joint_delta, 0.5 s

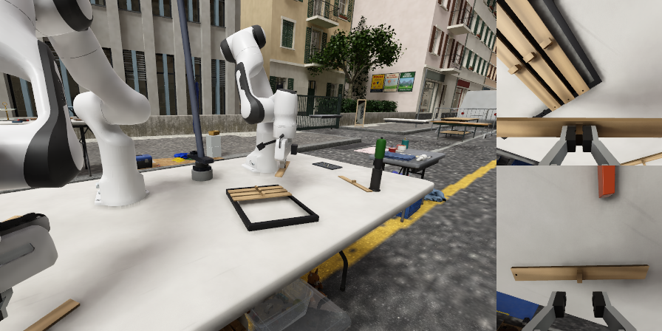R joints -47 34 18 116 -18 32 -45, 584 -645 63, 0 0 -100, -47 88 0, 30. L joints -42 -23 85 159 47 32 -146, 367 167 123, -1 1 -100, -57 82 1, 7. Camera 1008 -523 355, -76 61 -25, 62 78 2

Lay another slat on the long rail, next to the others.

R501499500500499499500500 L154500878338447478212493
